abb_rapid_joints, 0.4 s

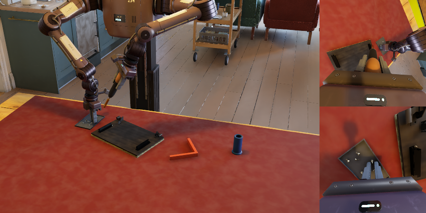R joints 79 19 -139 95 -39 -14 -161, 355 -121 18, 0 0 -100, 57 82 0, 10. L joints 103 48 -115 111 -46 15 -65, 456 73 295, 0 -50 -87, -66 -65 37, 34. Torso joints 848. Base. Camera 1922 746 1007, -85 -27 -46, -30 95 -1
T_ROB_R: MoveAbsJ [79.5,18.7,-138.6,94.8,-38.6,-13.9,-161.2], vmax, fine, tool0;
T_ROB_R: g_MoveTo 10.0;
T_ROB_L: MoveAbsJ [102.7,47.6,-114.7,111.2,-45.6,15.3,-65.1], vmax, fine, tool0;
T_ROB_L: g_MoveTo 34.0;
Set_torso [848.1];
Set_base [0.0,0.0,0.0];

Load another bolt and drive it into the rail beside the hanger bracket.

T_ROB_R: MoveAbsJ [79.0,18.6,-138.8,94.3,-38.3,-13.8,-161.5], vmax, fine, tool0;
T_ROB_R: g_MoveTo 0.0;
T_ROB_L: MoveAbsJ [102.8,47.7,-114.6,111.3,-45.6,15.4,-65.1], vmax, fine, tool0;
T_ROB_L: g_MoveTo 0.1;
Set_base [0.0,0.2,0.0];
